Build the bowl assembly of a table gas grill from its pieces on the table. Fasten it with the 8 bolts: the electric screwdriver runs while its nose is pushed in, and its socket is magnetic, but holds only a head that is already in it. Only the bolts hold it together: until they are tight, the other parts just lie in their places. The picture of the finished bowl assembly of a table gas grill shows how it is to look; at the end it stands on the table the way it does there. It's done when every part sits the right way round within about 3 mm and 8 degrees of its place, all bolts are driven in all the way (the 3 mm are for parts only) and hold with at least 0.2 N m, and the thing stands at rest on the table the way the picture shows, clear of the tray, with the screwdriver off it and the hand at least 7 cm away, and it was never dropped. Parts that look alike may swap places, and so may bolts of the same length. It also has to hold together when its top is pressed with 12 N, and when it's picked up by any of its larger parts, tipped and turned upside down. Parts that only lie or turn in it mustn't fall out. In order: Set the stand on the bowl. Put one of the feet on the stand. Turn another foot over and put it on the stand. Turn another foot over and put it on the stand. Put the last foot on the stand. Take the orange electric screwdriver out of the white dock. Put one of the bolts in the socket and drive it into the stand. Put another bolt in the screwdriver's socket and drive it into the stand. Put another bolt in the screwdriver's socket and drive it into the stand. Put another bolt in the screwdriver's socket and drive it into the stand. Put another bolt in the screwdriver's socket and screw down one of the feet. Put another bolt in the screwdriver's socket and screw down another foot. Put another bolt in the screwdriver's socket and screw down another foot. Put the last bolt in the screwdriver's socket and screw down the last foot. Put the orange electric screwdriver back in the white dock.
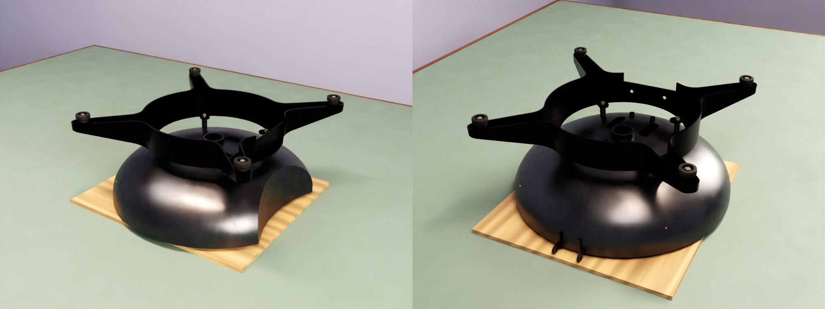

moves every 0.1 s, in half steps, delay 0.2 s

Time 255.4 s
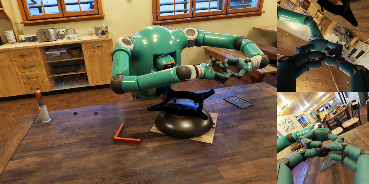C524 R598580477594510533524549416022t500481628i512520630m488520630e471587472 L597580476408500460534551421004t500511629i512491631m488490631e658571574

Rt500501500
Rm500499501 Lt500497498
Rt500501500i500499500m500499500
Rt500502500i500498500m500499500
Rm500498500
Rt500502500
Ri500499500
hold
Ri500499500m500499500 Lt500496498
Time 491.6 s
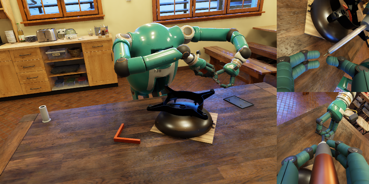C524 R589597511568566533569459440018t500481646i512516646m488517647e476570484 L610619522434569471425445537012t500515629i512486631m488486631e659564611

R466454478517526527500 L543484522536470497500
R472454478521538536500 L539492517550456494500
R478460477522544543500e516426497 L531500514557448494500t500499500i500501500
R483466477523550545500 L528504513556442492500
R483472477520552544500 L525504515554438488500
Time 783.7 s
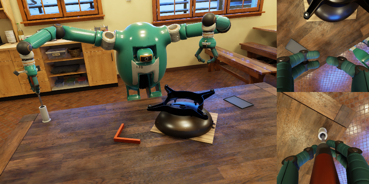C524 R347602509498600500437499578018t500482646i512516646m488518646e368532580 L590586529500600501414499551013t500515629i512485631m488486630e633543588

R500554500
R500548500
R499540498
R501528497
R502516499
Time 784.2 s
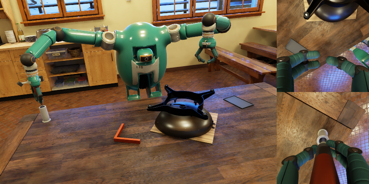C524 R347617509498600500437499578018t500482646i512516646m488518646e368535577 L590586529500600501414499551013t500515629i512485631m488486630e633543588

R501506502
R501502502
hold
hold
hold
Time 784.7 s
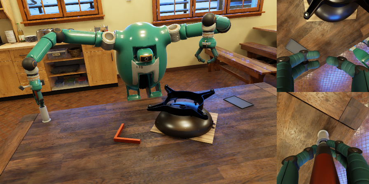C524 R348621508498600500437499578018t500482646i512516646m488518646e368537576 L590586529500600501414500551013t500515629i512485631m488486630e633543588

hold
R500500500
R500504500
R500506500
R500506500
R501504502
R501504502
R501504502
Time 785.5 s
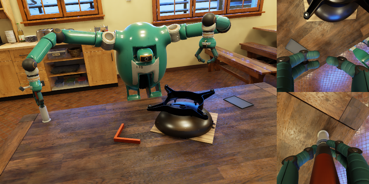C524 R348623508498600500437499578018t500482646i512516646m488518646e368538575 L590586529500600501414499551013t500515629i512485631m488486630e633543588

R502504499
R502504499
R502506499
R500498500
hold
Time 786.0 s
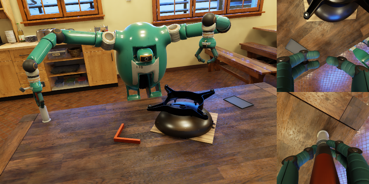C524 R348624508498600500437499578018t500482646i512516646m488518646e368538575 L590586529500600501414500551013t500515629i512485631m488486630e633543588

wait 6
R502500499t500510496i500493497m500492497
Rt500501500i500499500m500499500
Rt500498500i500501500m500501500
Rt500497500i500502500m500502500
Rt500497500i500503500m500504500
Rt500497500i500503500
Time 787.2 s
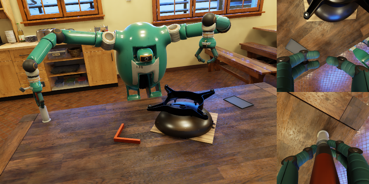C524 R348624508498600500437499578022t500479646i512518647m488519647e368538575 L591586529500600501414500551013t500515629i512485631m488486630e633543588

Ri500503499m500503499
Rm500502500
Ri500502499m500501500
Ri500501500
Rt500492499i500508500m500507500
hold
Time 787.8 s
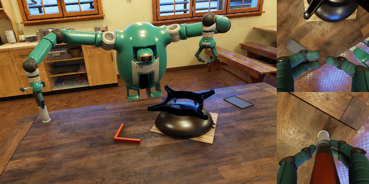C524 R348624508498600500437499578030t500476646i512522646m488523646e368538575 L591586529500600501414499551013t500515629i512485631m488486630e633543588

hold
hold
R500500500t500493500i500508500m500508500
R501496502t500492500i500508500m500508500
R501486502i500508500m500507500
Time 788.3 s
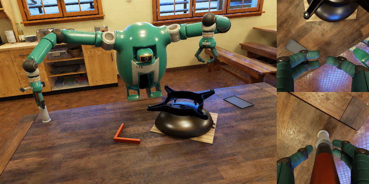C524 R348624508498600500437499578045t500468645i512530646m488530647e368538575 L591586529500600501414499551013t500515629i512485631m488486630e633543588

R500474500m500504500
R500454500t500497500i500504500m500503500
R499432498
R499416498t500497500i500503500m500503500
R499412498m500503500
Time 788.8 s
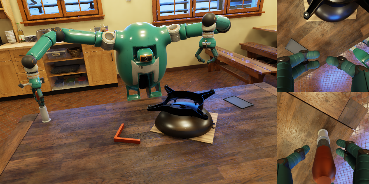C524 R348616509498600500437499578062t500460645i512539646m488539647e368536577 L590586529500600501414499551013t500515629i512485631m488486630e633543588

R498418501t500497500i500502500m500503500
R497432499
R497450499i500502500m500502500
R500468500
R500482500
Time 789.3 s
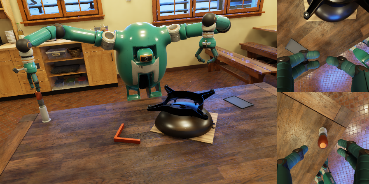C524 R348595508498600500437499578068t500456645i512542646m488542647e368531580 L591586529500600501414500551013t500515629i512485631m488486630e633543588

hold
hold
hold
hold
hold
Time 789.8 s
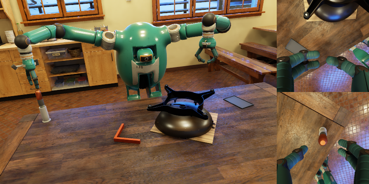C524 R347592508498600500437499578070t500456645i512543646m488543647e368531580 L591586529500600501414499551013t500515629i512485631m488486630e633543588

R500500500
hold
hold
hold
hold
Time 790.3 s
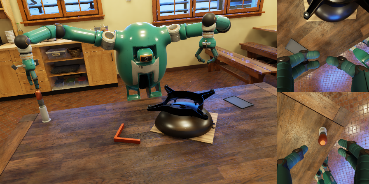C524 R347592508498600500437499578070t500456645i512543646m488543647e368531580 L591586529500600501414499551013t500515629i512485631m488486630e633543588

done
